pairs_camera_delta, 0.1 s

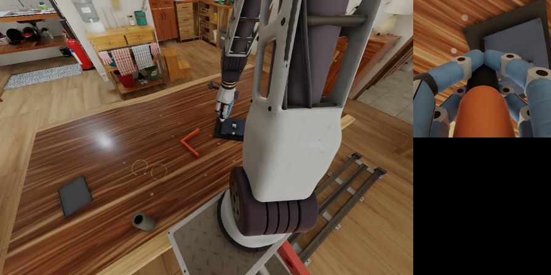R 81 -116 667, -4 61 79, 48 -68 55, 0, tips 20 -5 145, 18 8 146, -18 7 146, -18 -6 146. Base. Head -34 50. Camera 1354, 0 -64 -77

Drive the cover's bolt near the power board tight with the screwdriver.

position x=-5 y=-3 z=+0 rotation rx=-1.3 ry=+1.2 rz=-1.1 thumb thumb_x=-2 thumb_y=+8 thumb_z=-4 index index_x=+0 index_y=-17 index_z=-8 middle middle_x=+0 middle_y=-16 middle_z=-8 ring ring_x=+0 ring_y=+19 ring_z=-9 | head pan=+0.1 tilt=+0.0
